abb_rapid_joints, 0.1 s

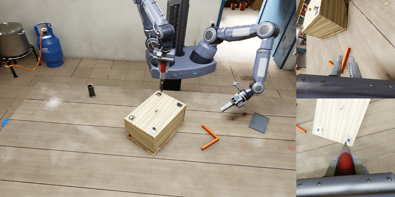R joints -67 4 -58 120 -18 64 44, 330 -208 338, -1 1 -100, -42 -91 0, 31. L joints 23 56 5 94 41 47 -25, 488 133 120, 6 -80 -60, -46 51 -73, 17. Torso joints 590. Base. Camera 1309 -476 1033, -73 14 -67, 18 98 1
T_ROB_R: MoveAbsJ [-67.2,3.5,-57.6,119.8,-18.4,63.8,43.7], vmax, fine, tool0;
T_ROB_R: g_MoveTo 31.3;
T_ROB_L: MoveAbsJ [23.1,56.3,5.0,93.6,40.7,46.7,-24.5], vmax, fine, tool0;
T_ROB_L: g_MoveTo 17.2;
Set_torso [589.7];
Set_base [0.0,0.0,0.0];

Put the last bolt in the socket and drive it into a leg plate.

T_ROB_R: MoveAbsJ [-66.5,4.2,-57.8,120.6,-18.1,62.3,43.0], vmax, fine, tool0;
T_ROB_R: g_MoveTo 21.6;
T_ROB_L: MoveAbsJ [22.8,55.0,4.3,92.3,33.9,44.6,-34.0], vmax, fine, tool0;
T_ROB_L: g_MoveTo 13.7;
